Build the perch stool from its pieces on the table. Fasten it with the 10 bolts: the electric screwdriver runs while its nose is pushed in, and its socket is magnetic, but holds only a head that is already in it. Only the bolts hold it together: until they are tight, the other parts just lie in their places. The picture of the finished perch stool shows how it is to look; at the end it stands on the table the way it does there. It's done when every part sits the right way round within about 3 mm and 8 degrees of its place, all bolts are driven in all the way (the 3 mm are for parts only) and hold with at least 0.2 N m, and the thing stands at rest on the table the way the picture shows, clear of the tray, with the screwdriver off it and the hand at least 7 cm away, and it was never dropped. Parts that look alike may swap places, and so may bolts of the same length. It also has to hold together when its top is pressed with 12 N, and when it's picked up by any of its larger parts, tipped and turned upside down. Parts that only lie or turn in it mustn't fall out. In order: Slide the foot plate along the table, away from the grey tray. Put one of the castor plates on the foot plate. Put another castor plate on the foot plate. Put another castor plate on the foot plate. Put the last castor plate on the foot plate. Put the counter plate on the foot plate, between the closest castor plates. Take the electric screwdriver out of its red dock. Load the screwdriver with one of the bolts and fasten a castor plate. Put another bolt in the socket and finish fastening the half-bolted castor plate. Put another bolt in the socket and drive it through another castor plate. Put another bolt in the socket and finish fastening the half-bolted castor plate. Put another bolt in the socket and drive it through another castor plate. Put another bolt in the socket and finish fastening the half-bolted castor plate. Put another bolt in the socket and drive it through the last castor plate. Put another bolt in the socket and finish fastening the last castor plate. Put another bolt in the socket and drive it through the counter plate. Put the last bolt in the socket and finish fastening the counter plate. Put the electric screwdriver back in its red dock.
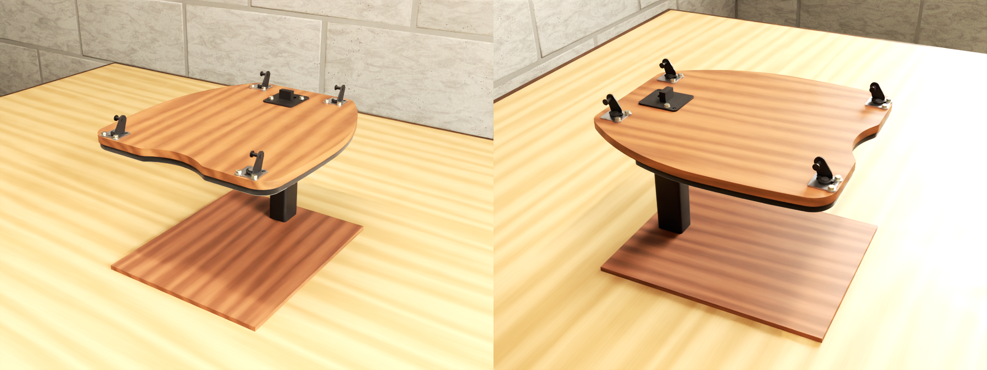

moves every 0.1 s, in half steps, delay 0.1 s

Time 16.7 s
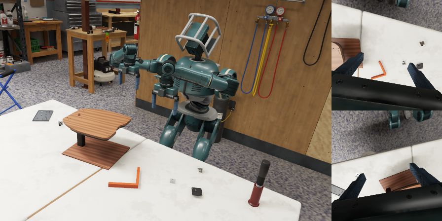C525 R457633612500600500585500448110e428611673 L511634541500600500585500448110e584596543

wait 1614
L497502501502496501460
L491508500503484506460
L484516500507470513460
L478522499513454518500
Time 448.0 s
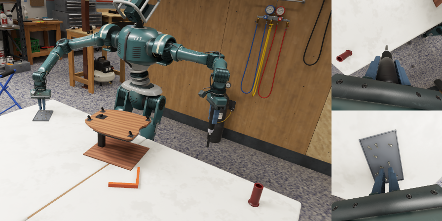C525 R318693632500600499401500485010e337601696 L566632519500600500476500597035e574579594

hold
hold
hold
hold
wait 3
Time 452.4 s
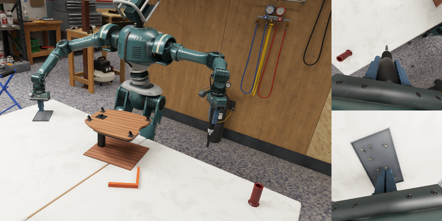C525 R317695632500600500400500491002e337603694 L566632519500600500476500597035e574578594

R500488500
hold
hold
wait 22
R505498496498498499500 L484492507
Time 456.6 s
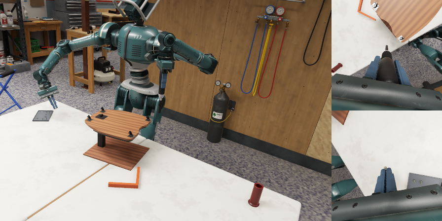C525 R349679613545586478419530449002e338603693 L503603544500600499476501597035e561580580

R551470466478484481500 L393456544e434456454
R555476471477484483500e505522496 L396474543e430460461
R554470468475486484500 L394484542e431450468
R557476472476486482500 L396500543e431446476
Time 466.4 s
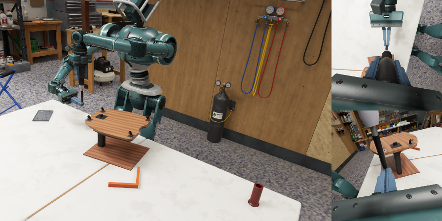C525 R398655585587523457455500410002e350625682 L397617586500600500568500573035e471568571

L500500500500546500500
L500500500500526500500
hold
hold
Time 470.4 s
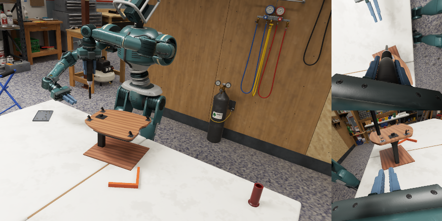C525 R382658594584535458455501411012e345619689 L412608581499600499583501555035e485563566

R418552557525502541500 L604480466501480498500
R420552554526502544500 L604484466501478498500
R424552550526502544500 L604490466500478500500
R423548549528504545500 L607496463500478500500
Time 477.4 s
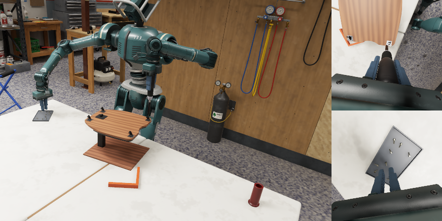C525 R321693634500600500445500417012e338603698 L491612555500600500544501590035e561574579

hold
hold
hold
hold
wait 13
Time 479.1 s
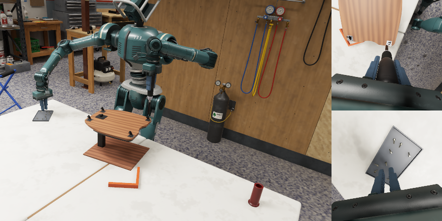C525 R321693634500600500445500417012e338603698 L491612555500600500544501590035e561574579

hold
hold
hold
hold
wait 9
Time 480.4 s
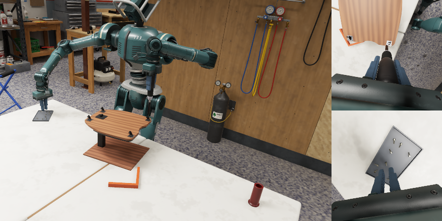C525 R321693634500600500445500417012e338603698 L491612555500600500544501590035e561574579

hold
hold
hold
hold
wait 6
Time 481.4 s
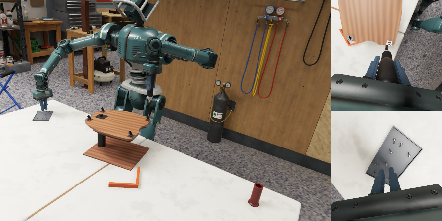C525 R321693634500600500445500417012e338603698 L491612555500600500544501590035e561574579

hold
hold
hold
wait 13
L500502500
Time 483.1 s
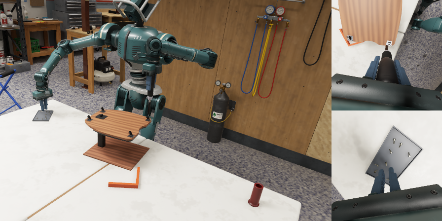C525 R321693634500600500445500417012e338603698 L491612555500600500544501590035e561574579

L500506500
L500512500
L503516499
L504518497
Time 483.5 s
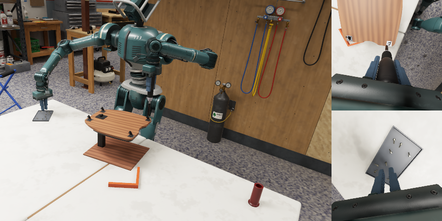C525 R321693634500600500445500417012e338603698 L491614555500600500545500590035e561574579

L506516497
L505516498
L503516499
L500512500
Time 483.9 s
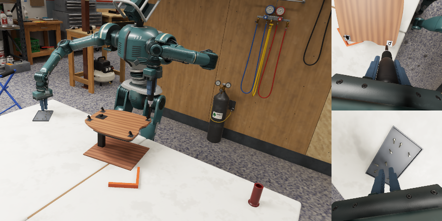C525 R321693634500600500445500417012e338603698 L493618554500600500545501590035e562575580

L501506503
L500502504
L499500506
L496500503
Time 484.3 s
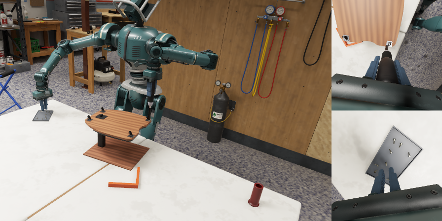C525 R321693634500600500445500417012e338603698 L493620555500600499544501590035e562576581

L497498498
L500498496
L504498497
L506498501
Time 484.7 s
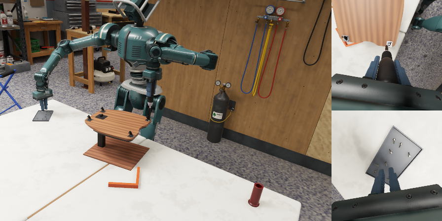C525 R321693634500600500445500417012e338603698 L492620554500600500545500589035e562576580

L505498503
L501500503
hold
L500500500
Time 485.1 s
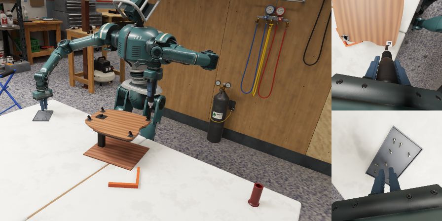C525 R321693634500600500445500417012e338603698 L493620555499600499545501590035e563576581

hold
hold
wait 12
L500498500499500497500
hold
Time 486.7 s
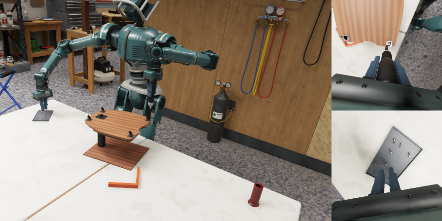C525 R321693634500600500445500417012e338603698 L493620555499600499545501590035e563576581

hold
hold
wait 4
R503504499 L502504501
R503510499 L502510501500500500500
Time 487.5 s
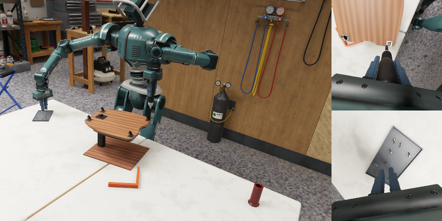C525 R321693634500600500445500417012e338603698 L493620555500600499545501590035e563576581

R500516500 L500514500
R497520501500502500500 L500512500
R496524500 L500512500
R497524501500502500500
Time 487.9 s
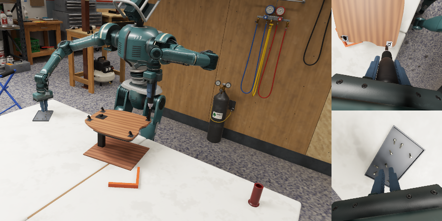C525 R321696634500600500444500417012e338604697 L493621555499600499545501590035e563576581

R497520501
R497516501
R498512499 L503506499
R501508498
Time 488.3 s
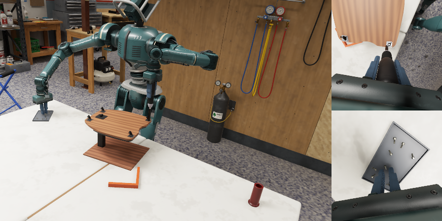C525 R320700634500600500444500417012e339607696 L493622555500600499545501590035e563576581

R501504498
hold
R500500500500500500488
hold
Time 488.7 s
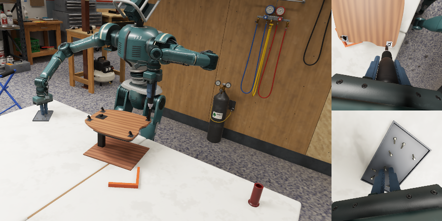C525 R320701634500600500444500417012e339607695 L493622555499600499545501590035e563576581

L502508501
hold
hold
hold
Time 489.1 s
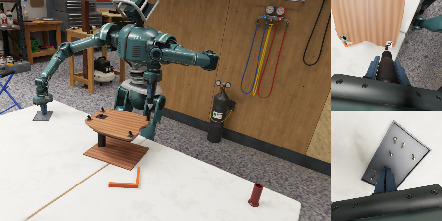C525 R320701634500600500444500417002e339607695 L493622555499600499545501590035e563576581

hold
hold
L503508499
hold
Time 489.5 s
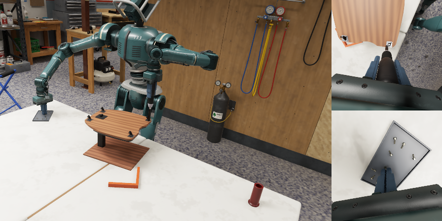C525 R320701634500600500444500417002e339607695 L493622555499600499545501590035e563576581

L501508498
R500494500
R500482500
R498470499 L502508501
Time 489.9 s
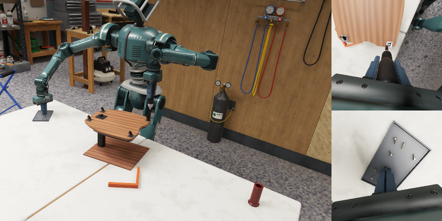C525 R320701634500600500444500417002e339607696 L493622555499600499545501590035e563576581

R498464499
R498466499
R501474498
R502484501 L503508499
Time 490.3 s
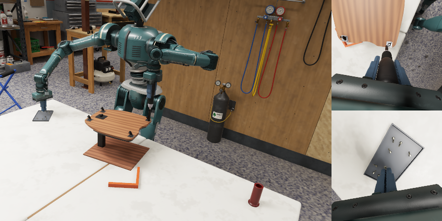C525 R320694634500600500444500417002e338604698 L493622555499600499545501590035e563576581

L503510499
hold
L502508501
hold
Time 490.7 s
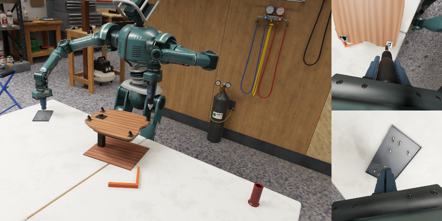C525 R320692634500600500444500417002e338603699 L493622555499600499545501590035e563577581

hold
hold
L502508501
hold
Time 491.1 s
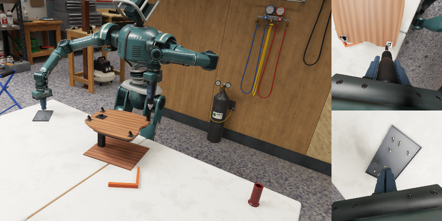C525 R320692634500600500444500417002e338603699 L493622555499600499544501590035e563577581

hold
L500508500
hold
hold
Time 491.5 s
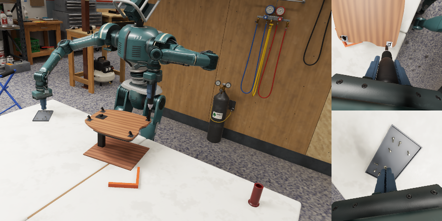C525 R320692634500600500444500417002e338603699 L493622555499600499544501590035e563577581

hold
hold
hold
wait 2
L500500500
